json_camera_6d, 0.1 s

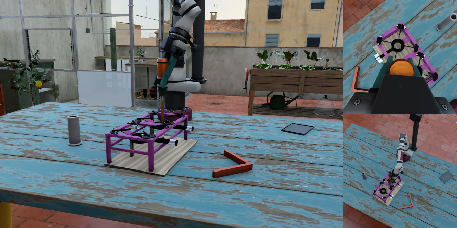R -37 -98 907, -39 92 1, -49 -22 84, 34. Camera 364, 1 -97 -24
{"arm": {"position": [-0.037, -0.098, 0.907], "rotation": [-0.781, -0.321, -0.536, -0.490, -0.219, 0.844], "gripper": 0.034}}

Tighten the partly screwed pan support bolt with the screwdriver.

{"arm": {"position": [-0.037, -0.094, 0.910], "rotation": [-0.780, -0.322, -0.537, -0.490, -0.219, 0.844], "gripper": 0.000}}
